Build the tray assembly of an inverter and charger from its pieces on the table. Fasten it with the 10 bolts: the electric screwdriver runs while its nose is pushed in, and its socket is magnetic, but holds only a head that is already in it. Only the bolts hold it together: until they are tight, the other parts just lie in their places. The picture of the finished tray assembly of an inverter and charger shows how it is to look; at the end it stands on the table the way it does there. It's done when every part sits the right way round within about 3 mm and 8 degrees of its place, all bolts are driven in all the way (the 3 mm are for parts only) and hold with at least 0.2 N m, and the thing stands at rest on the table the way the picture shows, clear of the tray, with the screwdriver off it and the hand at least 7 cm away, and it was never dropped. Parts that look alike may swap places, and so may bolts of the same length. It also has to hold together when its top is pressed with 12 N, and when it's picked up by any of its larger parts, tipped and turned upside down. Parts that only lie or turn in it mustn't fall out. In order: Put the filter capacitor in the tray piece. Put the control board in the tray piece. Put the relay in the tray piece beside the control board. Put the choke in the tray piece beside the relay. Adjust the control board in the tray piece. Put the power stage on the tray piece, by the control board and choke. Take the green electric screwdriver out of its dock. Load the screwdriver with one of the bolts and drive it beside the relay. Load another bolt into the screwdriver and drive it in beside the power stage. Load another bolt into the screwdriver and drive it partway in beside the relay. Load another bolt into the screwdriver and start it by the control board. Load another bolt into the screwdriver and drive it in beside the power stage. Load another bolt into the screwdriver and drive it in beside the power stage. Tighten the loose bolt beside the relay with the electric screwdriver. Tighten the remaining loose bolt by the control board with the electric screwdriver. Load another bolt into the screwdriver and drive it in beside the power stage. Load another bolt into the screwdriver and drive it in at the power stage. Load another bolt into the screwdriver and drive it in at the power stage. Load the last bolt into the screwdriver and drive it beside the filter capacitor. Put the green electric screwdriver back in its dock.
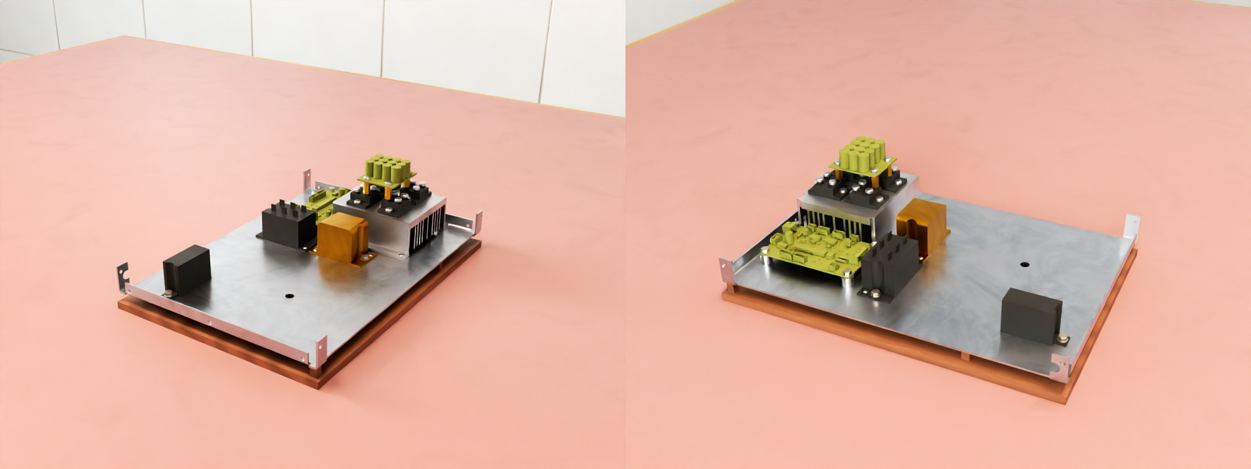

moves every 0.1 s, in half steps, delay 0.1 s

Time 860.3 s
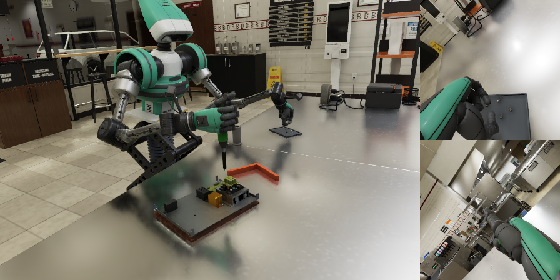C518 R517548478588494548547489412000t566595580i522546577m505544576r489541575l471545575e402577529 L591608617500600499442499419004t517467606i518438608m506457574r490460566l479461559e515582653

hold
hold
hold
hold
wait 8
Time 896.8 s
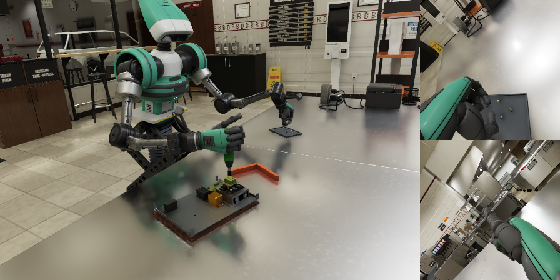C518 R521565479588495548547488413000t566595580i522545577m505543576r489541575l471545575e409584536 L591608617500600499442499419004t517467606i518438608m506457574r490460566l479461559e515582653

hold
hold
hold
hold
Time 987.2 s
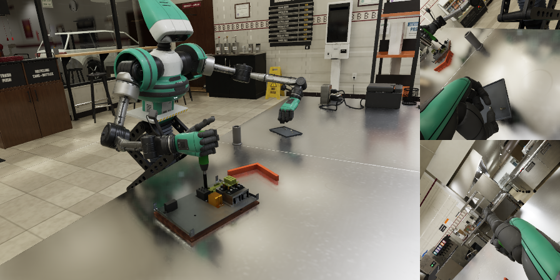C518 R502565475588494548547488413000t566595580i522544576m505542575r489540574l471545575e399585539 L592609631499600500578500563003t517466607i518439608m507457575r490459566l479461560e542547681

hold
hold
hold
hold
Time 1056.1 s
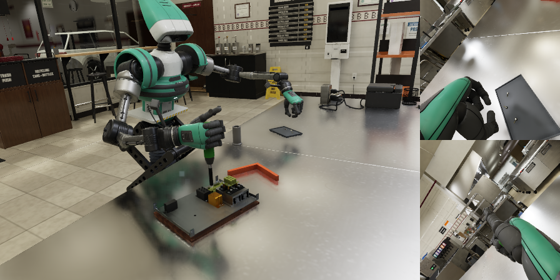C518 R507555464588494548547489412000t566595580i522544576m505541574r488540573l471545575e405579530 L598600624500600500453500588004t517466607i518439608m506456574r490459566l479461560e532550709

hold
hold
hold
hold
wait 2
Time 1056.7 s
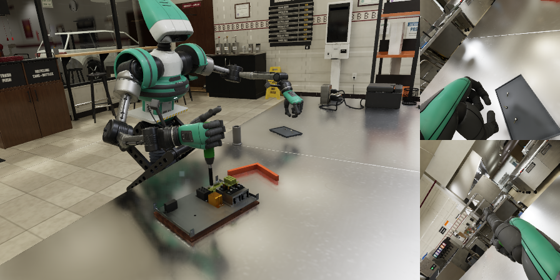C518 R507555464588494548547489412000t566595580i522544576m505541574r488540573l471545575e405579530 L598600624500600500453500588004t517466607i518439608m506456574r490459566l479461560e532550709

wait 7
R498500500
R495504495
R493506493
R495504493
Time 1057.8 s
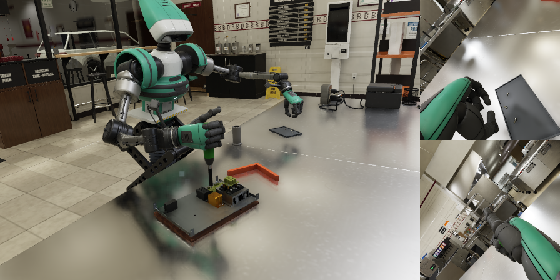C518 R506556463588494548547489412000t566595580i522544576m505541574r488540573l471545575e406579530 L598600624500600500453500588004t517466607i518439608m506456574r490459566l479461560e532550709

R495504495
R495506495
R496508497
R498508500
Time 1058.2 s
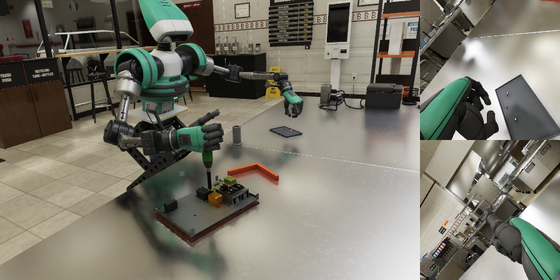C518 R505558462588494548547489412000t566595580i522544576m505541574r488540573l471545575e406579530 L598600624500600500453500588004t517466607i518439608m506456574r490459566l479461560e532550709

R500510500e498496502
R500510502
R500510502
R500512500
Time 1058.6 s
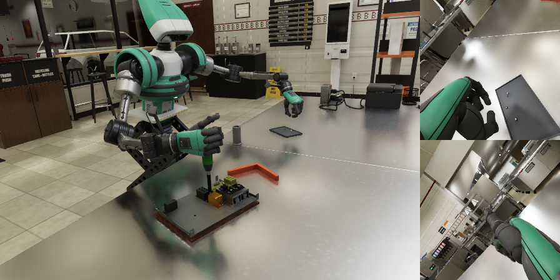C518 R505560462588494548547489412000t566595580i522544576m505541574r488540573l471545575e406579530 L598600624500600500453500588004t517466607i518439608m506456574r490459566l479461560e532550709

R502510498
R502510498
R500508498
R500506498
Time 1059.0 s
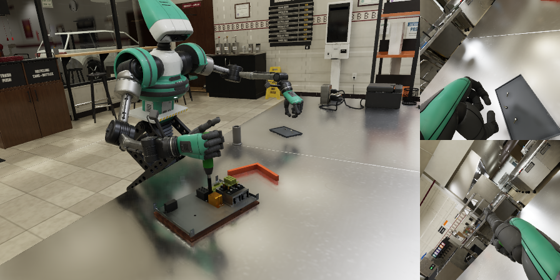C518 R505563461588494548547489412000t566595580i522544576m505541574r488540573l471545575e408579530 L598600624500600500453500588004t517466607i518439608m506456574r490459566l479461560e532550709

R500504500
R500504500
R500504500
hold
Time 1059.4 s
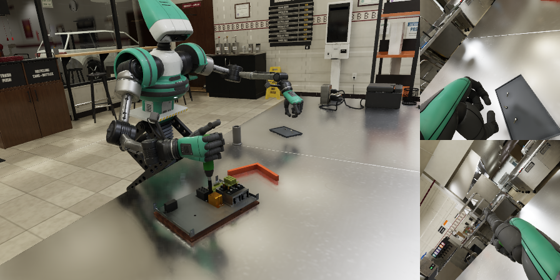C518 R505564461588494548547489412000t566595580i522544576m505541574r488540573l471545575e408580531 L598600624500600500453500588004t517466607i518439608m506456574r490459566l479461560e532550709

R500502502
hold
R500502502
R500502500
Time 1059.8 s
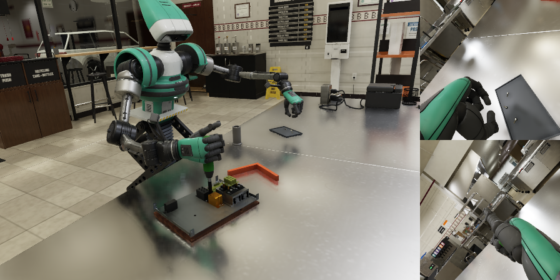C518 R506565461588494548547489412000t566595580i522544576m505541574r488540573l471545575e408580531 L598600624500600500453500588004t517466607i518439608m506456574r490459566l479461560e532550709

R500504502
R500502502
R500502502
R500498502
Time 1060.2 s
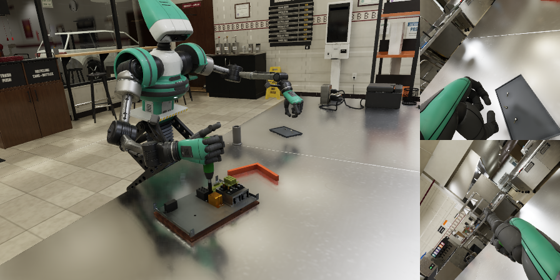C518 R506566461588494548547489412000t566595580i522544576m505541574r488540573l471545575e409580531 L598600624500600500453500588004t517466607i518439608m506456574r490459566l479461560e532550709

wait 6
R500498500
hold
hold
hold
R502500500
R504502503
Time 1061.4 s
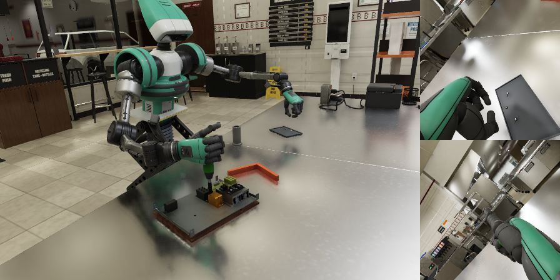C518 R506566461588494548547489412000t566595580i522544576m505541574r488540573l471545575e409580531 L598600624500600500453500588004t517466607i518439608m506456574r490459566l479461560e532550709

hold
R500500502
R496500499
hold
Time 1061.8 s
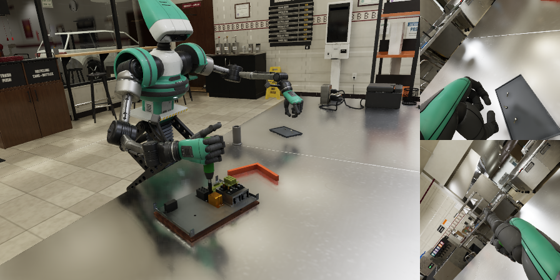C518 R506566461588494548547489412000t566595580i522543576m505541574r488540573l471545575e408580531 L598600624500600500453500588004t517466607i518439608m506456574r490459566l479461560e532550709

R500498500
R502498502
hold
R500498502
hold
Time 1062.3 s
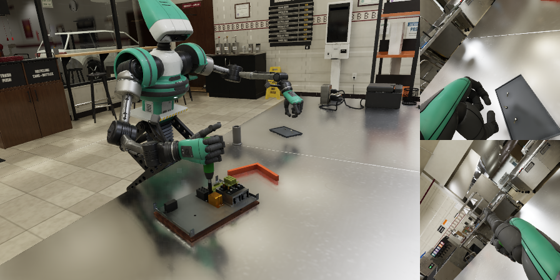C518 R506566461588494548547489413000t566595580i522543576m505541574r488540573l471545575e408580531 L598600624500600500453500588004t517466607i518439608m506456574r490459566l479461560e532550709

R500500500
R502504500
R504508503
R504512503
R502514502
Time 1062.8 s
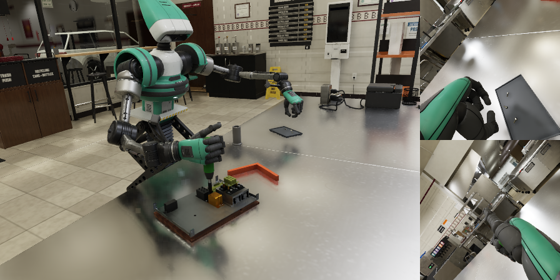C518 R506566462588495548547488413000t566595580i522544576m505541574r488540573l471545575e409580531 L598600624500600500453500588004t517466607i518439608m506456574r490459566l479461560e532550709

R502514502
hold
R500512500
hold
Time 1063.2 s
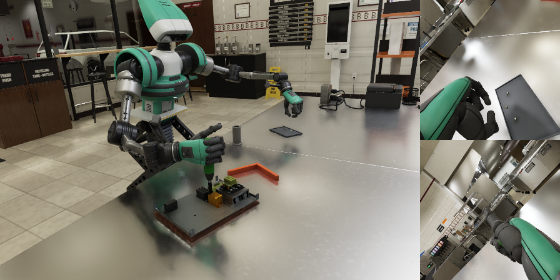C518 R506567462588496548547488413000t566595580i522543576m505541574r488540573l471545575e409580531 L598600624500600499453500588004t517466607i518439608m506456574r490459566l479461560e532550709

hold
hold
hold
hold
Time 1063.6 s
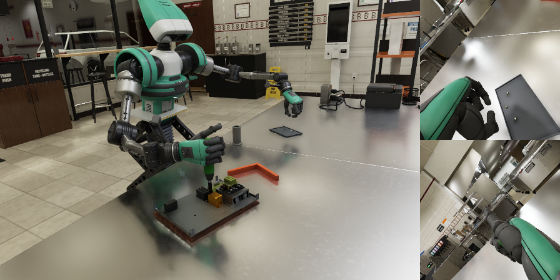C518 R506567462588496548547488413000t566595580i522543576m505541574r488540573l471545575e409580531 L598600624500600499453500588004t517466607i518439608m506456574r490459566l479461560e532550709

hold
hold
R500512500
hold
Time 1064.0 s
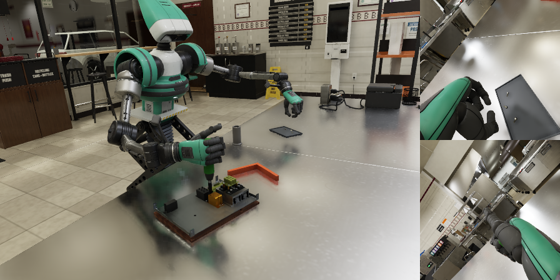C518 R506567462588496548547488413000t566595580i522543576m505541574r488540573l471545575e409580531 L598600624500600499453500588004t517466607i518439608m506456574r490459566l479461560e532550709

hold
hold
hold
R502510498
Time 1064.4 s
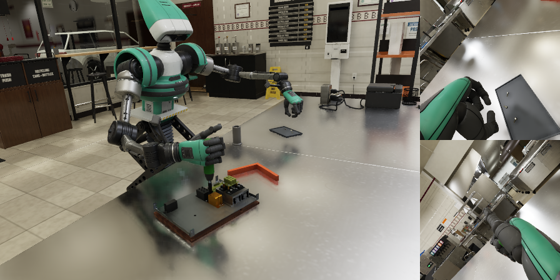C518 R506567462588496548547488413000t566595580i522543576m505541574r488540573l471545575e409580531 L598600624500600499453500588004t517466607i518439608m506456574r490459566l479461560e532550709

hold
hold
R500510500
hold
